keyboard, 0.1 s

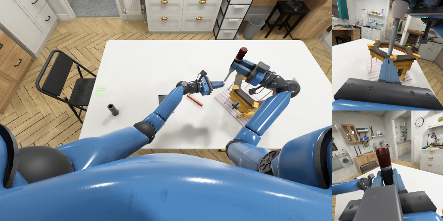R 320 451 456, -77 0 64, 64 0 77, 29. L 306 607 456, 98 10 18, 18 0 -98, 2. Base. Head 0 64. Camera 826, 0 90 44, 100 0 0

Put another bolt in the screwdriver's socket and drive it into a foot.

R> x29 L> r2 x2
